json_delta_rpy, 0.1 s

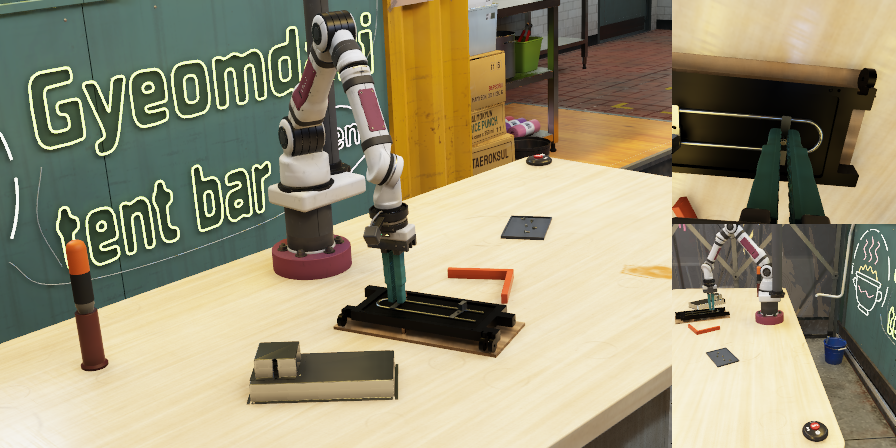R 352 -98 53, -1 6 -100, -95 -30 -1, 6. Camera 1545 -1274 748, -72 63 -31, 67 74 -7

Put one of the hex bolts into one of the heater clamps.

{"arm": {"position": {"x": 0.0, "y": 0.5, "z": 0.0}, "rotation": {"roll": 0.2, "pitch": 0.3, "yaw": 0.0}, "grip": 0.07}}
